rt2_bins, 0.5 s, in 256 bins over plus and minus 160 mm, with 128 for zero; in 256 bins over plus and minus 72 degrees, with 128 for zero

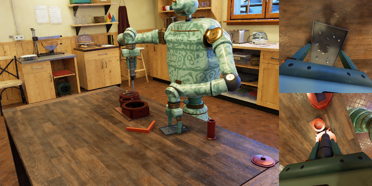R 380 -200 300, 0 0 -100, -95 32 0, 36. L 390 231 18, 0 0 -100, 25 97 0, 96. Base. Camera 1233 1223 615, -51 -81 -29, -83 55 -6

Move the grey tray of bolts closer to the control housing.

0 128 128 128 128 128 128 196 128 128 124 128 128 128 56 128 128 128
